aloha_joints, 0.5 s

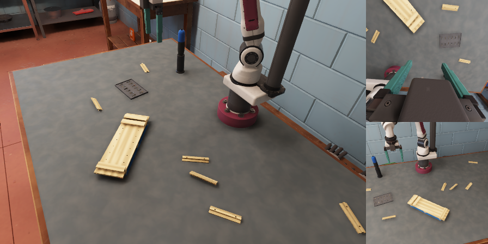R joints 42 10 90 -29 96 -71, 268 -242 318, 0 0 -100, 0 -100 0, 80. Camera 667 580 685, -42 -63 -66, -85 53 4
[0.734, 0.169, 1.578, -0.504, 1.670, -1.238, 1.00]

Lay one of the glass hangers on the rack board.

[0.689, 0.252, 1.471, -0.507, 1.654, -0.938, 0.50]
